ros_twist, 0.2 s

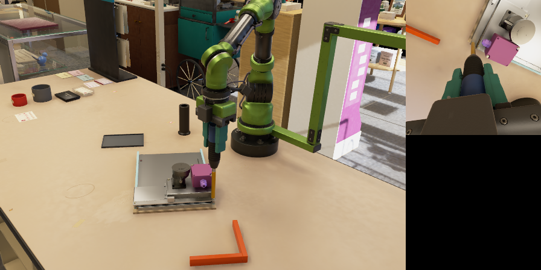R 363 171 195, -1 0 -100, 2 -100 0, 32. Camera 991 820 658, -60 -67 -44, -75 66 2

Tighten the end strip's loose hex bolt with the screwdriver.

twist: {linear: {x: 0.061, y: -0.004, z: 0.031}, angular: {x: 0.02, y: -0.02, z: 0.31}}
gripper: {position: 0.022}
